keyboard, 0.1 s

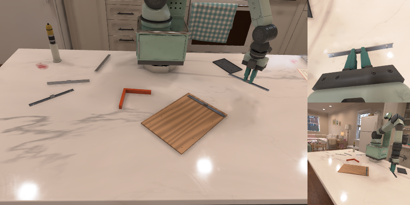R 474 569 910, 1 100 0, 75 0 -66, 17. Camera 649, 3 62 78, 100 -4 0

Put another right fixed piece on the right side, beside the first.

> a18 f1 s12 x7
